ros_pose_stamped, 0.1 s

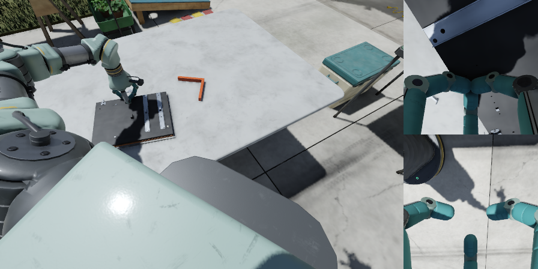R 384 -344 1029, 0 0 -100, 43 -90 0, 43, tips 0 -30 133, 26 15 133, -25 14 133. L 391 587 784, -1 0 -100, -66 -75 1, 0, tips 0 8 132, 8 -4 132, -7 -4 132. Base. Head 30 59. Camera 83 35 1374, 45 26 -85, 50 -87 0
right_pose: {position: {x: 0.3842, y: -0.3445, z: 1.0295}, orientation: {x: -0.975, y: -0.222, z: -0.001, w: 0.001}}
right_gripper: {position: 0.0433}
right_thumb: {thumb_x: 0.0000, thumb_y: -0.0303, thumb_z: 0.1330}
right_index: {index_x: 0.0257, index_y: 0.0145, index_z: 0.1329}
right_middle: {middle_x: -0.0254, middle_y: 0.0144, middle_z: 0.1326}
left_pose: {position: {x: 0.3911, y: 0.5866, z: 0.7838}, orientation: {x: 0.935, y: -0.355, z: -0.005, w: 0.003}}
left_gripper: {position: 0.0003}
left_thumb: {thumb_x: 0.0000, thumb_y: 0.0083, thumb_z: 0.1321}
left_index: {index_x: 0.0075, index_y: -0.0040, index_z: 0.1321}
left_middle: {middle_x: -0.0066, middle_y: -0.0038, middle_z: 0.1323}
base: {forward: 0.0000, left: 0.0000, turn_left: 0.000}
head: {pan: 0.523, tilt: 1.021}

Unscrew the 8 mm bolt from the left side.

right_pose: {position: {x: 0.3844, y: -0.3444, z: 1.0294}, orientation: {x: -0.975, y: -0.222, z: -0.001, w: 0.000}}
right_gripper: {position: 0.0435}
right_thumb: {thumb_x: 0.0000, thumb_y: -0.0302, thumb_z: 0.1330}
right_index: {index_x: 0.0259, index_y: 0.0145, index_z: 0.1330}
right_middle: {middle_x: -0.0256, middle_y: 0.0146, middle_z: 0.1327}
left_pose: {position: {x: 0.3911, y: 0.5866, z: 0.7832}, orientation: {x: 0.961, y: -0.277, z: -0.006, w: 0.004}}
left_gripper: {position: 0.0000}
left_thumb: {thumb_x: 0.0000, thumb_y: 0.0053, thumb_z: 0.1300}
left_index: {index_x: 0.0027, index_y: -0.0021, index_z: 0.1292}
left_middle: {middle_x: -0.0022, middle_y: -0.0010, middle_z: 0.1289}
head: {pan: 0.521, tilt: 1.021}
